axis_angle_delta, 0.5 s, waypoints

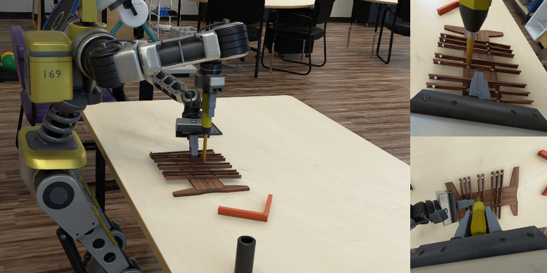R 395 -48 950, 1 -1 -100, 0 -100 1, 31. L 375 -10 797, -20 -76 -61, -97 26 0, 0. Base. Camera -263 -1587 1481, 37 86 -34, 93 -37 7

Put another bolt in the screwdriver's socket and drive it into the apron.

right position: 0.1 0.0 2.6; rotation: -0.96 0.11 -0.27 0.1; gripper: 2.1
left position: 0.7 1.1 1.4; rotation: 0.89 -0.40 -0.24 2.2; gripper: 1.4
base: 0.0 0.0 0.0
